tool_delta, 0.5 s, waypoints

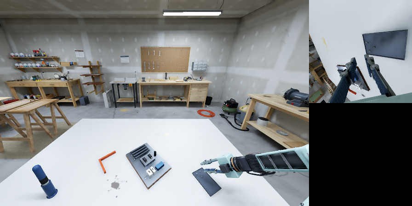R 321 611 449, -42 76 49, 36 64 -68, 28. Base. Camera 721, 0 37 93, 100 0 0

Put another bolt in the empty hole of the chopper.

R500501499523490562500 B500500500
